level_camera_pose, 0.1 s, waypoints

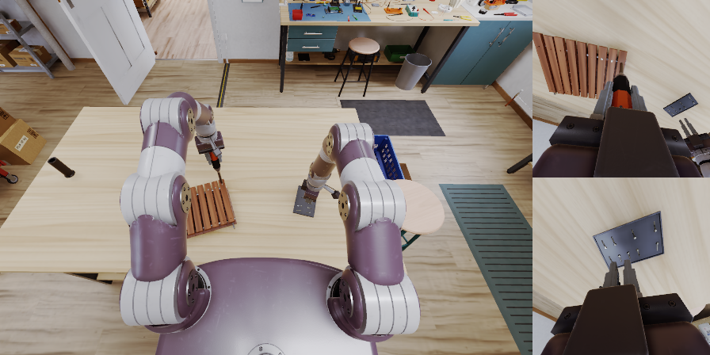R 187 861 460, 0 100 4, 39 -4 92, 12. L -205 711 557, 0 100 -1, 95 1 31, 31. Base. Camera 1705, 0 83 55, 100 0 0
R547715365500600504539496592012 L449678389500600499595501531031 B500500500

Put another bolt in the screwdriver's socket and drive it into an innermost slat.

R547718364500600500536500593012 L449677389500600499595501531000 B500499500
